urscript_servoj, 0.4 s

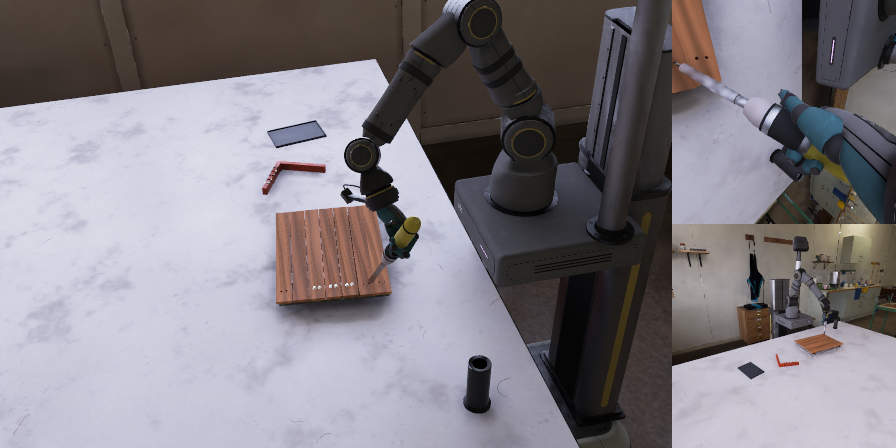R joints 20 21 32 119 32 57 151, 377 178 908, 35 66 -66, -91 6 -42, 0, tips 57 80 65, 18 26 64, 4 24 53. Torso joints 531. Base. Camera 614 1220 1802, -10 -80 -59, -98 17 -6
servoj([0.3509, 0.3661, 0.5605, 2.0815, 0.5542, 1.0034, 2.6319])
rq_move(255)
set_thumb([0.057, 0.080, 0.065])
set_index([0.018, 0.026, 0.064])
set_middle([0.004, 0.024, 0.053])
set_torso([0.531])
set_base([0.000, 0.000, 0.0000])

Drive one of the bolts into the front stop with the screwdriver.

servoj([0.4487, 0.5271, 0.5237, 1.9068, 0.5890, 1.2710, 2.5646])
set_thumb([0.054, 0.080, 0.067])
set_index([0.018, 0.025, 0.058])
set_middle([0.004, 0.027, 0.049])
